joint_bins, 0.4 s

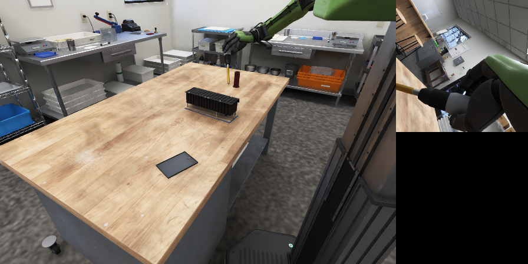R joints -27 67 46 77 31, 342 -580 359, 72 12 -69, 45 68 59, 27, tips 15 25 124, 24 68 125, 6 67 126, -10 43 56. Torso joints 942. Base. Camera 275 539 606, 16 -83 -54, -98 -19 0

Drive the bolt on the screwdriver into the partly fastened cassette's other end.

112 126 157 94 49 34 128 128 128 128 128 128 128 128 128 128 128 128 128 128 128 128
